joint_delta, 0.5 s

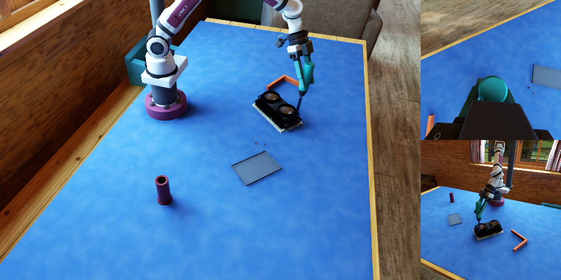R joints -18 34 87 -49 53 60, 526 66 196, 41 -29 -86, -57 -82 1, 33. Camera 486 -901 814, -22 67 -71, 95 31 0

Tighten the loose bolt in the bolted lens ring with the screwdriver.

R501503502502494503467
